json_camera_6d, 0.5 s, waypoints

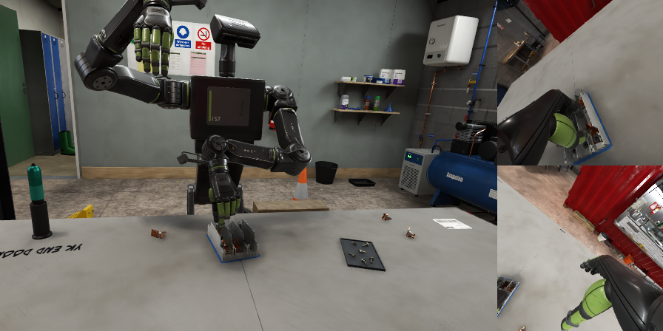R -192 -214 664, -6 96 26, 21 26 -94, 96, tips 15 -12 123, 21 106 124, 4 106 125, -13 107 122, -28 104 102. L -87 161 857, -6 96 26, -42 -26 87, 12, tips 15 -28 125, 15 -66 125, 6 -43 75, -10 -40 66, -21 -39 59. Base. Camera 441, 6 -97 -25
{"right": {"position": [-0.192, -0.214, 0.664], "rotation": [0.975, -0.002, 0.222, 0.215, 0.263, -0.941], "gripper": 0.096, "thumb": [0.015, -0.012, 0.123], "index": [0.021, 0.106, 0.124], "middle": [0.004, 0.106, 0.125], "ring": [-0.013, 0.107, 0.122], "little": [-0.028, 0.104, 0.102]}, "left": {"position": [-0.087, 0.161, 0.857], "rotation": [-0.907, 0.054, -0.418, -0.417, -0.261, 0.871], "gripper": 0.012, "thumb": [0.015, -0.028, 0.125], "index": [0.015, -0.066, 0.125], "middle": [0.006, -0.043, 0.075], "ring": [-0.010, -0.040, 0.066], "little": [-0.021, -0.039, 0.059]}, "base": [0.000, 0.000, 0.000]}

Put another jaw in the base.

{"right": {"position": [-0.192, -0.214, 0.664], "rotation": [0.975, -0.001, 0.222, 0.215, 0.263, -0.941], "gripper": 0.096, "thumb": [0.015, -0.012, 0.123], "index": [0.021, 0.106, 0.124], "middle": [0.004, 0.106, 0.125], "ring": [-0.013, 0.107, 0.122], "little": [-0.028, 0.104, 0.102]}, "left": {"position": [-0.086, 0.143, 0.852], "rotation": [-0.907, 0.056, -0.418, -0.417, -0.264, 0.870], "gripper": 0.011, "thumb": [0.015, -0.027, 0.125], "index": [0.015, -0.066, 0.125], "middle": [0.006, -0.043, 0.075], "ring": [-0.010, -0.040, 0.066], "little": [-0.021, -0.039, 0.059]}, "base": [0.000, 0.000, 0.000]}
